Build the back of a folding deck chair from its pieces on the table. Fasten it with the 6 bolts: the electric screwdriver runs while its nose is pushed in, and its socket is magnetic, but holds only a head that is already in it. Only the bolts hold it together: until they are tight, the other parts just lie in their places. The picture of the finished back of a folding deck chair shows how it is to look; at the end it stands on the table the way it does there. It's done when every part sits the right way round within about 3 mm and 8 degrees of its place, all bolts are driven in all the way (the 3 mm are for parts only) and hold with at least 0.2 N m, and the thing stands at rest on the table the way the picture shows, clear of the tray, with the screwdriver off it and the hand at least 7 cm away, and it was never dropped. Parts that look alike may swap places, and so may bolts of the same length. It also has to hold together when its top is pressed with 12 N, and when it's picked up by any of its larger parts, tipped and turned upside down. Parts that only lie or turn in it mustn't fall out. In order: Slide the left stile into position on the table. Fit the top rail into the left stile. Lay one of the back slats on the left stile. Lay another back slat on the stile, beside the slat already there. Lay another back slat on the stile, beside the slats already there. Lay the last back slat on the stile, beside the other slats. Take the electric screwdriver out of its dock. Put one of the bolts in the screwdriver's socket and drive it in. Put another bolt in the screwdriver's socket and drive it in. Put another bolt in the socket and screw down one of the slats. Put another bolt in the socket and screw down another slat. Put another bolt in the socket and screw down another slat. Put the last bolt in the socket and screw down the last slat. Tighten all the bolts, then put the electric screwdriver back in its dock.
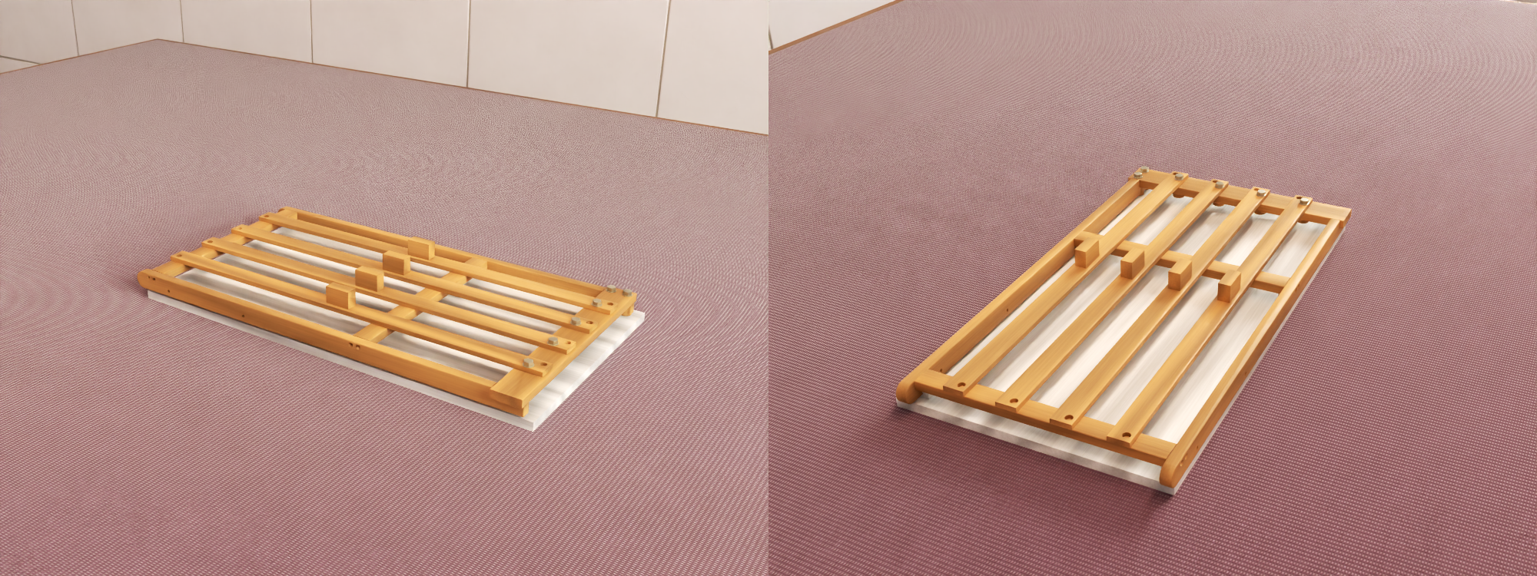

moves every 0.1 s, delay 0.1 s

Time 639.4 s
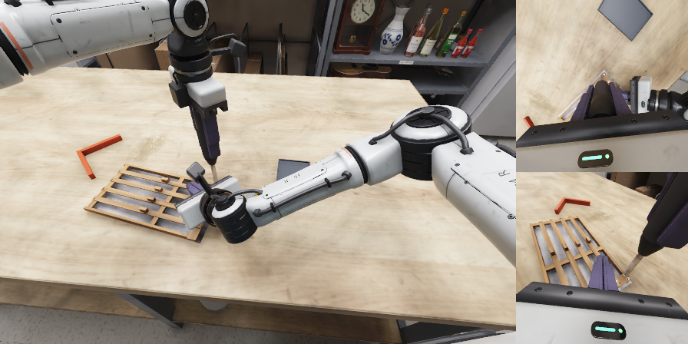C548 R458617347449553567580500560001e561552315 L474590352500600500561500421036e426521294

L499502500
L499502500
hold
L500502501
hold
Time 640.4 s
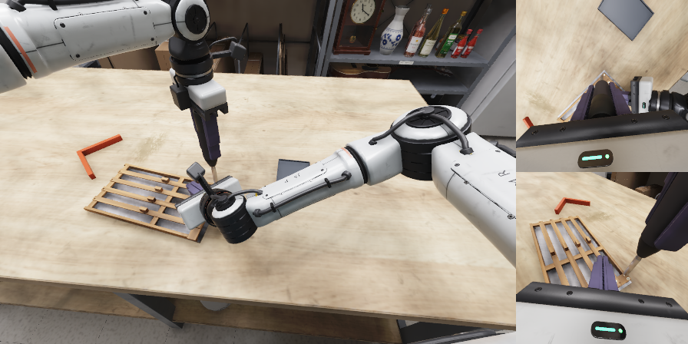C548 R458617347449553567580500560001e561552315 L474591352499600500561501421036e426521294

L500503500
L499504500
L498506500
L499506500
L500506500
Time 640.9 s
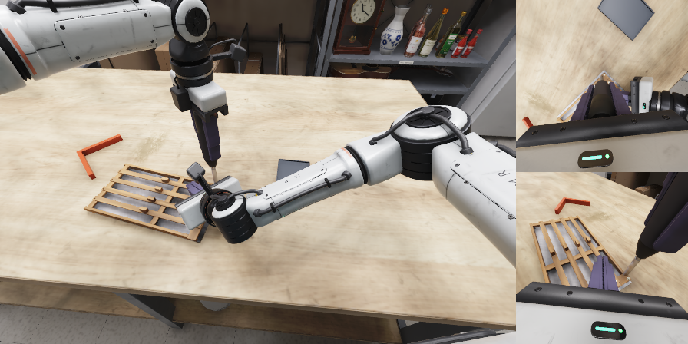C548 R458617347449553567580500560001e560552315 L473592351500600500562501421036e425521294

hold
hold
hold
hold
hold
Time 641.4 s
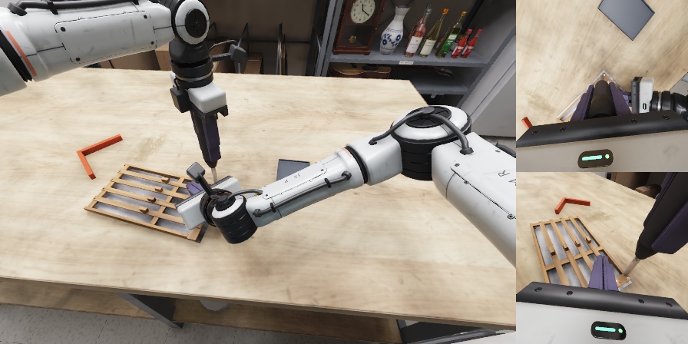C548 R458617347449553567580500560001e561552315 L473592352500600500561500421036e426522294

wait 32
L500502500
L500499501
L500497501
L500496501
L500493501
L500490500e502492499
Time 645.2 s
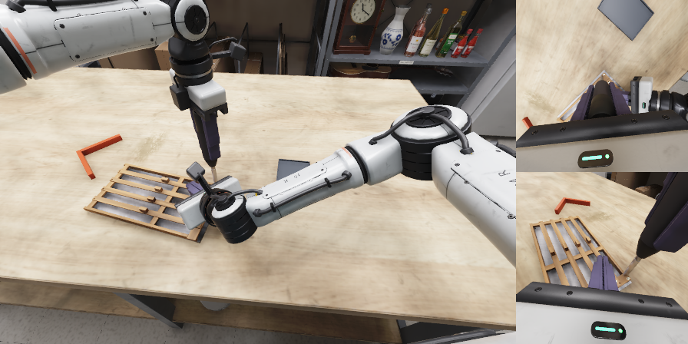C548 R458617347449553567580500560001e561552315 L474591351500600500561500421036e426521294

L500489500
L501493500
L504497499
L509500497
L509502497
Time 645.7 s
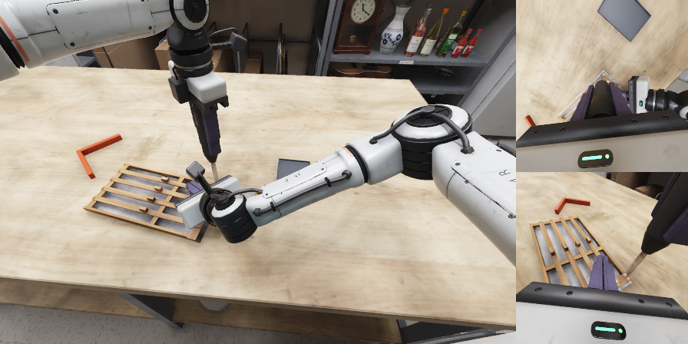C548 R458617347449554567580500560001e561552315 L475588351500600500561500421036e427519294

L504503499
L500503500
hold
hold
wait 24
L500501501
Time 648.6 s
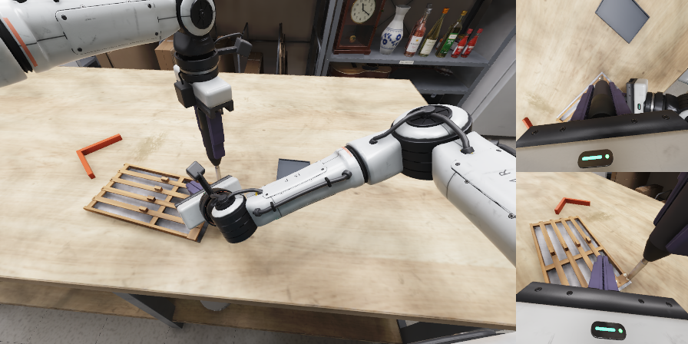C548 R458617347449553567580500560001e561552315 L476589351500600500561500421036e427519294

L500502501
L500503500
hold
L500501500
L500501501
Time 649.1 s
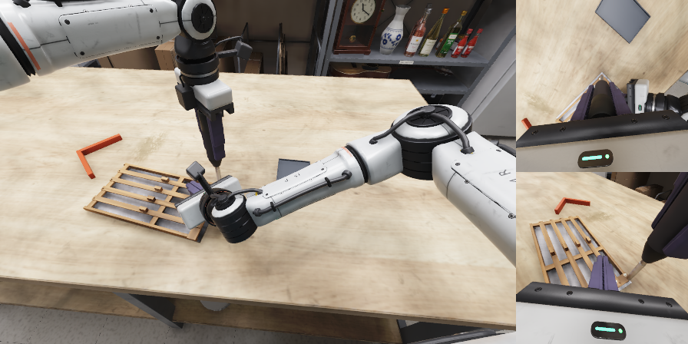C548 R458617347449553567580500560001e561552315 L476590351500600500561500421036e427520294

L501501502
L500502502
L500502501
L500502500
L501502499
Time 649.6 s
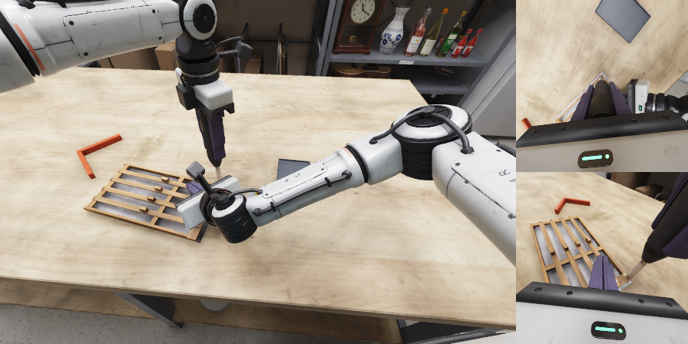C548 R458617347449553567580500560001e561552315 L476591351499600500561500421036e428520294

L501503500
L500503500
L500503501
L500504500
L500506500
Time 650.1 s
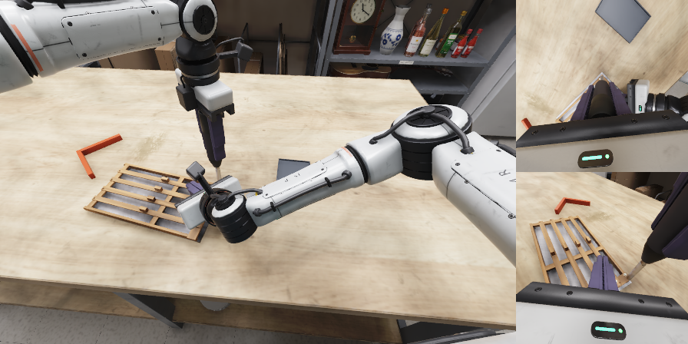C548 R458617347449553567580500560001e561552315 L476591351499600500561500421036e428521294

L500506500
L500505500
hold
hold
hold
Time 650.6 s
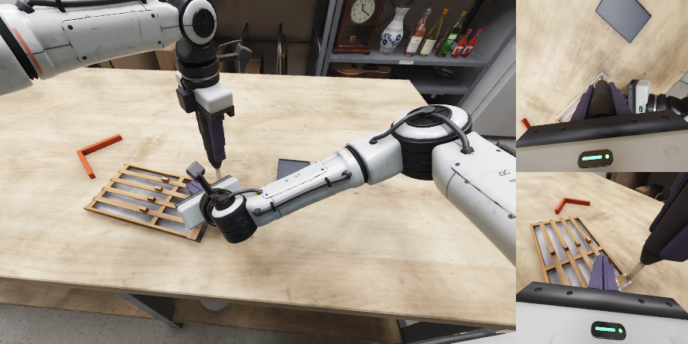C548 R458617347449553567580500560001e561552315 L476592351499600500561500421036e427521294

hold
hold
hold
hold
hold
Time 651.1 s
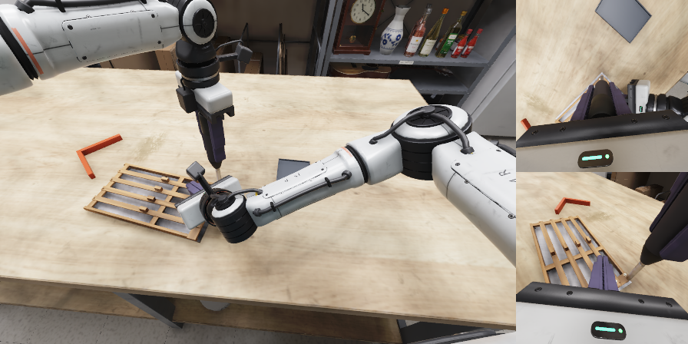C548 R458617347449553567580500560001e561552315 L476592351499600500561500421036e427521294

hold
hold
hold
hold
hold
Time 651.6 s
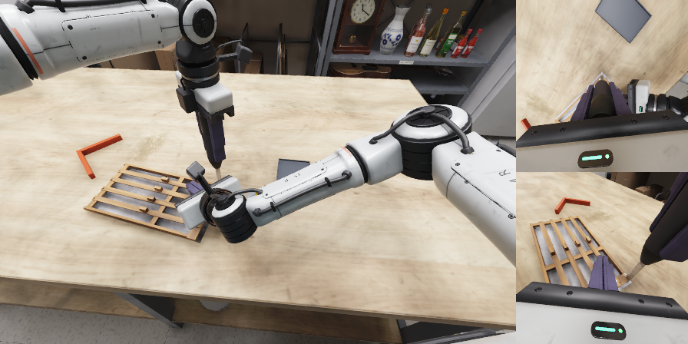C548 R458617347449553567580500560001e561552315 L476592351499600500561500421036e427521294

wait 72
L500503500
hold
L500501500
L500498500
L500495500
L500493500
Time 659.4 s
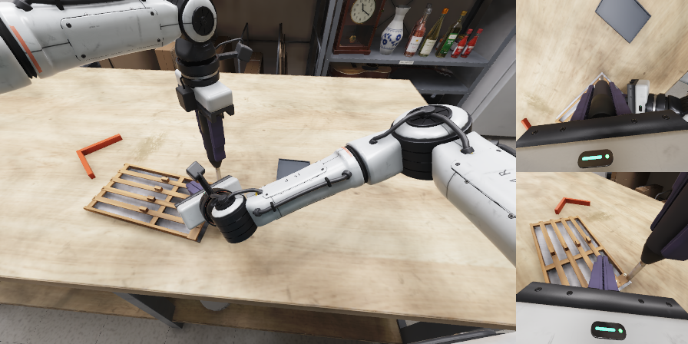C548 R458617347449553567580500560001e561552315 L476591351499600500561500421036e427521294

L500489500
L500486500
L500488500
L500489500e502491498
R501502499 L500488500
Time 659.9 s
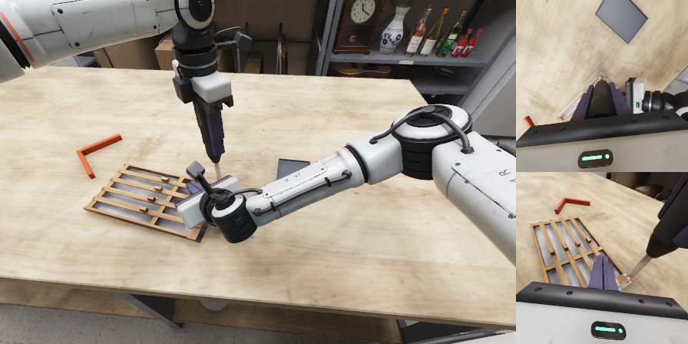C548 R458617347449553567580500560001e561552315 L476586350500600500561500421036e428518293

R501499499 L500487500
R502493499 L500488500
R503486497 L500488500
R510483492500500500510 L501487499
R520484484 L500487499
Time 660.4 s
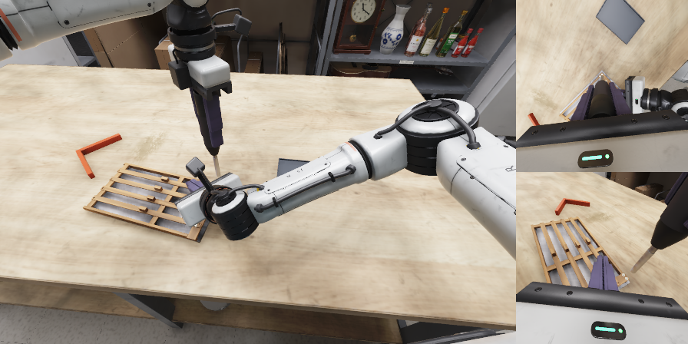C548 R459613346449554567580500560001e563548315 L476579350500600500561500421036e429514293

R530486480499500499520 L500488500
R536488480497500498500e529482499 L500488500
R540490484493500495507 L498488499500501501500
R544492489488500491500 L495488496
R546494492485500488507 L489490491
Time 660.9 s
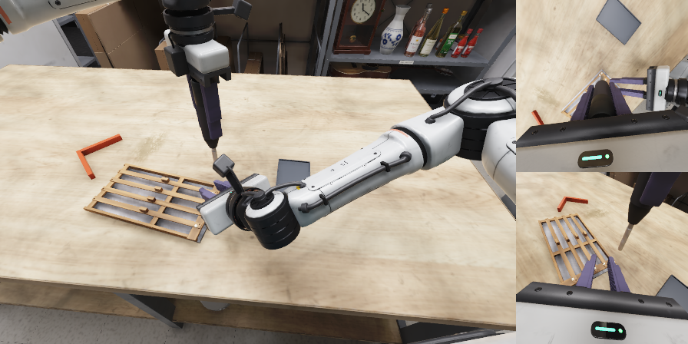C548 R477607336452562562580500561028e580538314 L476574350499600500560501420036e429512292

R547494494484500487500 L480490484
R548494494483501486506 L471490477
R548494494482501486500 L466490472e457491480
R547493494482500487507 L463491469
R548492494482500487500 L462491469
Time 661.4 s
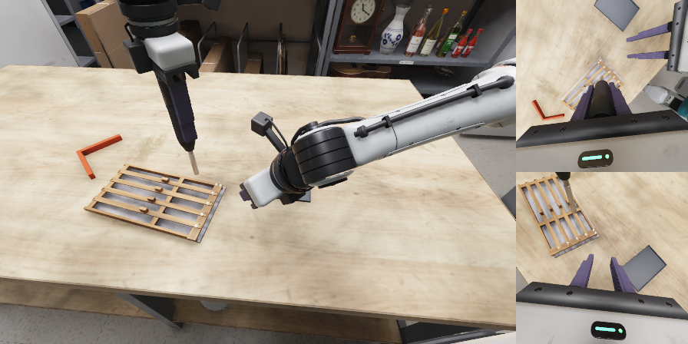C548 R501604333469585543580500560041e594522308 L464570341499600501560501420036e413509286

R549491494482500486506 L462491469e461497473
R549491493482500486500 L462491468
R545491493484500487505 L463492468
R539492494486500489500 L463492469e468501467
R530494496489500491500 L464492470
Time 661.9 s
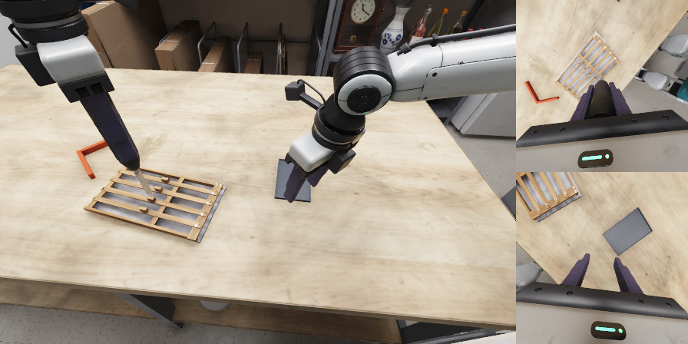C548 R529598329492599511580500560059e605516300 L441565322499600501560501420036e388508267

R520495497492500494500 L468492473
R511497499496500497500 L476494480
L485496487
R501500500500500499504 L492497493
hold
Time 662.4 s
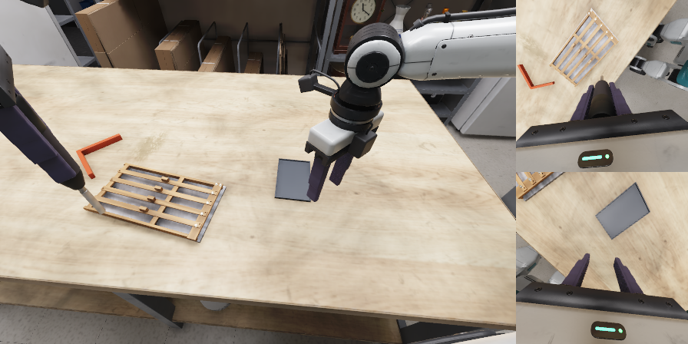C548 R536596328499600501580500560059e605515300 L428562311499600500560501420036e379510256

hold
hold
R500500500500500500497
L500499499
hold
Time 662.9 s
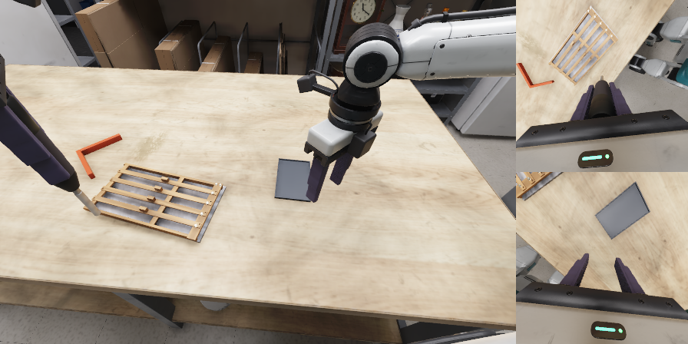C548 R536596328500600501580500560062e605515300 L428562311499600500560500420036e379510256

hold
hold
hold
hold
hold
hold
hold
hold
hold
hold
L500498500
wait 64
B500500501
R498500500 L499499499500499500500 B500500506
R494500502500499500500 L495499496500498500500 B500500514
R490500503500498500500 L491499493500497500500 B500500523
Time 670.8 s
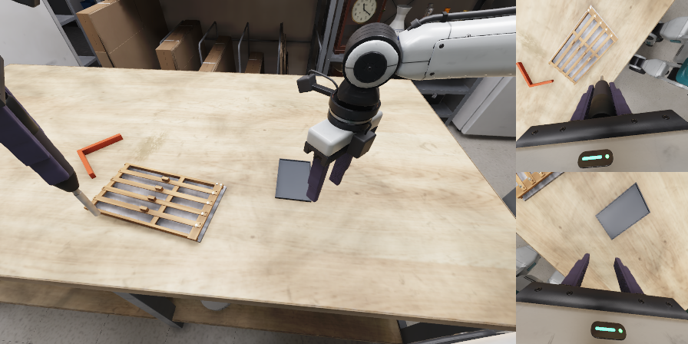C548 R535596328500600501580500561060e603515301 L427562310499600500561500421036e378510254

R487500503500497500500 L489498491500497499500 B500500530
R487500503500496500500 L489498490500497500500 B500500537
R488500502500496500500 L490498490500497500500 B500500544
R488500502500497500500 L491499491500497500500 B500500550
R487500503500497500500 L491499491500497500500 B500500556
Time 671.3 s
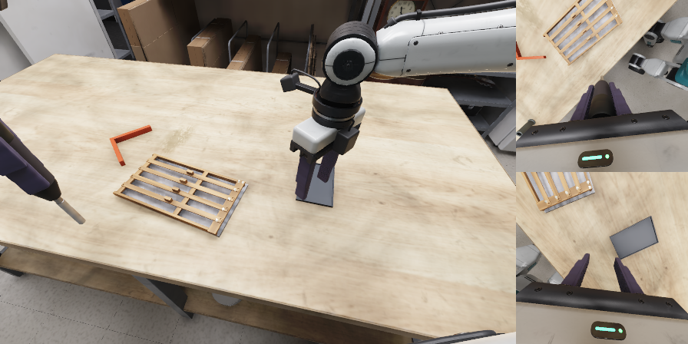C548 R530596330500600500576500565060e599515304 L422562306499600500565500424036e375512250

R488500502500497500500 L491499491500497500500 B500500562
R489499502500497500500e490496504 L492498491500497500500e496500489 B500500567
R491499501 L493498492 B500500572
R492500501501498500500 L494498493500498500500 B500500575
R492500501 L494499494500498500500 B500500578
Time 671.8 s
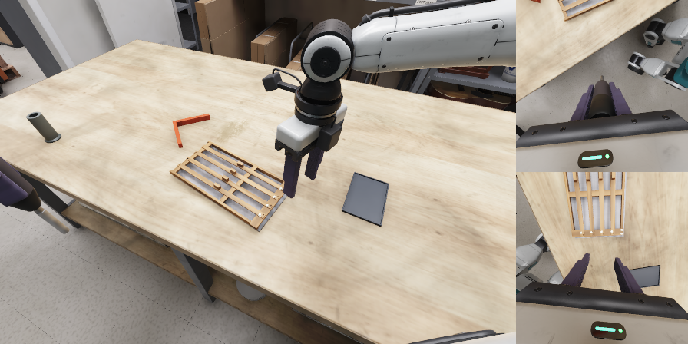C548 R523596331500600500573500569060e589514309 L417562301500600500569500428036e371514240

R494500501500498501500 L496499495500498501500 B500500580
R495500501 L497498496 B500500582
R497500500 L498498497499499500500 B500500582
R498500500 B500500582
L499499500500500500500 B500500581
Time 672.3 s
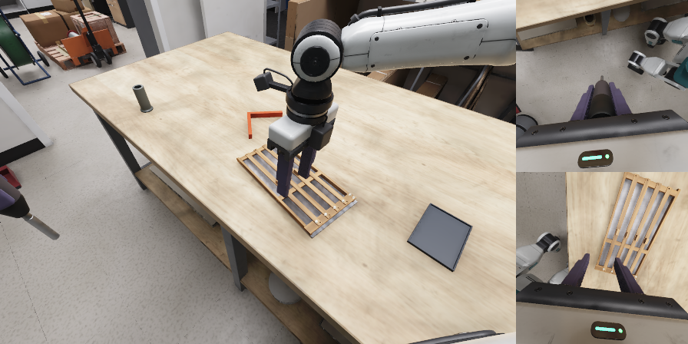C548 R520596331499600500571501571060e590514308 L415562299499600500571500430036e371514242

B500500580
R502500499 L502498501 B500500578
R504500499 L503498502500501500500 B500500575
R505500499501501500500 L504498503 B500500570
R506500499501502500500 L505499504500501500500 B500500566
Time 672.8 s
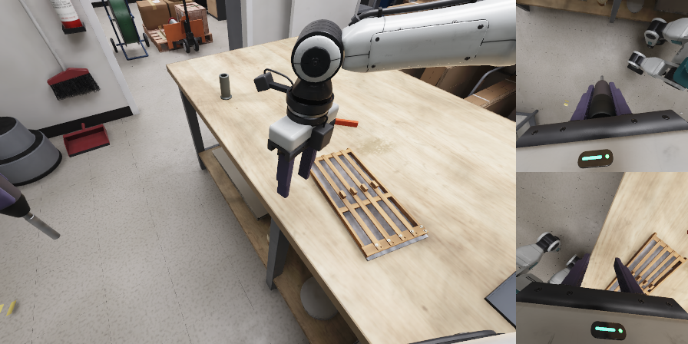C548 R521596331499600500571500570060e589514309 L416562299499600500571500429036e371514239

R508499499500502500500 L506499506500502500500 B500500561
R509499499500502500500 L506499506500502500500 B500500556
R509500498500502500500 L507498507500502501500 B500500550
R510500498500503500500 L508498507500503501500 B500500543
R512500498500503500500 L509498508500503500500 B500500536
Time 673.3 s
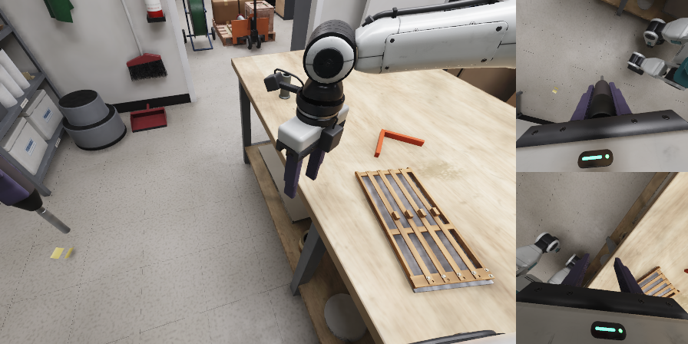C548 R525596330500600500574500567060e594515307 L419562303499600500568501427036e374513246

R513500498500503500500 L510499509500503500500 B500500529
R513500497500503500500e511498494 L510499509500503500500 B500500521
R513500497500503500500 L511499509500503500500 B500500513
R514500497500503500500 L511498509500504500500 B500500506
R513501496500503500500 L511498509500504500500 B504500501
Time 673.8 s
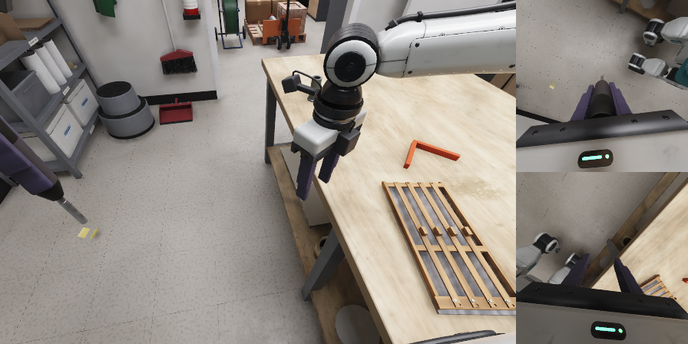C548 R532597329500600501578500563060e602515302 L424563308499600500564500423036e377511254

R510500497500503500500 L509498507 B512500500
R507500499 L505499506500501500500 B523500500
L502500504 B532500500
B540500500
B548500500
